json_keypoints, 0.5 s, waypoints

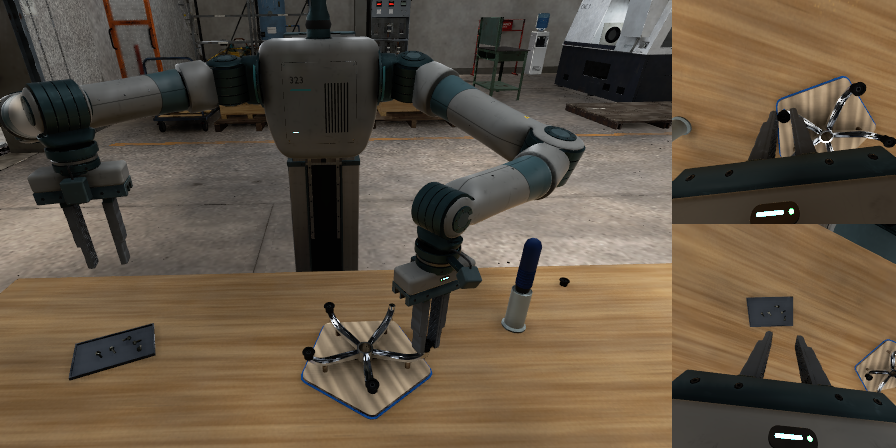R 576 -372 219, 0 0 -100, -22 97 0, 40. L 650 184 75, 0 0 -100, 42 -91 0, 22. Camera 1173 22 586, -89 1 -46, 2 100 -1
{"right": {"points": [575.7, -372.3, 339.1, 582.9, -401.3, 219.1, 569.4, -342.6, 219.2]}, "left": {"points": [650.3, 184.5, 194.7, 658.9, 165.4, 74.7, 641.3, 203.1, 74.7]}}

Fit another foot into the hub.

{"right": {"points": [575.7, -371.7, 339.3, 582.8, -400.6, 219.3, 569.3, -341.9, 219.4]}, "left": {"points": [650.5, 184.3, 190.7, 656.6, 170.6, 70.7, 643.9, 197.9, 70.7]}}
